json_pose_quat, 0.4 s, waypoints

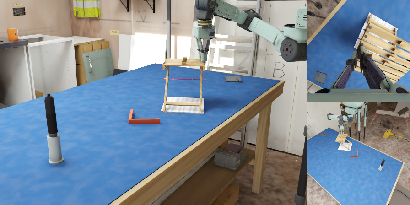R 604 147 226, 1 -3 -100, 63 78 -1, 5. Base. Camera -122 1554 529, 56 -77 -32, -81 -58 -1
{"arm": {"position": [0.604, 0.147, 0.226], "rotation": [0.011, 0.332, 0.943, -0.010], "gripper": 0.005}, "base": [0.000, 0.000, 0.000]}

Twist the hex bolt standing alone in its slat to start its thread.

{"arm": {"position": [0.602, 0.145, 0.224], "rotation": [0.009, 0.481, 0.877, -0.012], "gripper": 0.000}}
